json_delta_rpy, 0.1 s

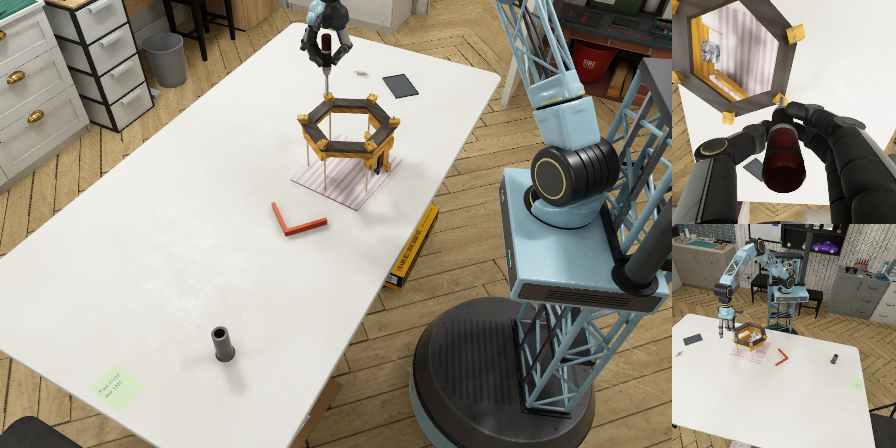R 676 -492 336, 3 1 -100, 96 -28 3, 15, tips 0 -23 174, 30 10 175, 0 15 177, -30 95 176. Base. Camera 464 934 1154, 9 -67 -73, -99 -13 0

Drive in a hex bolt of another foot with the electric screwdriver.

{"arm": {"grip": 0.00}}
